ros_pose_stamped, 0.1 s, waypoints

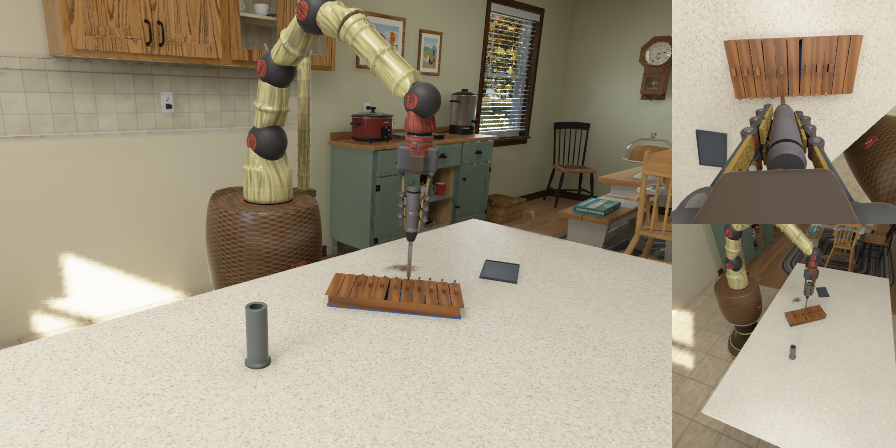R 612 35 185, -4 2 -100, -78 -63 2, 32. Base. Camera 1313 -823 474, -72 64 -27, 66 76 2
pose: {position: {x: 0.6124, y: 0.0345, z: 0.1845}, orientation: {x: 0.901, y: -0.432, z: -0.022, w: 0.001}}
gripper: {position: 0.0317}
base: {forward: 0.0000, left: 0.0000, turn_left: 0.000}

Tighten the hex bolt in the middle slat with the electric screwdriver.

pose: {position: {x: 0.6126, y: 0.0351, z: 0.1848}, orientation: {x: 0.902, y: -0.432, z: -0.014, w: 0.004}}
gripper: {position: 0.0000}
base: {forward: -0.0001, left: -0.0007, turn_left: 0.000}
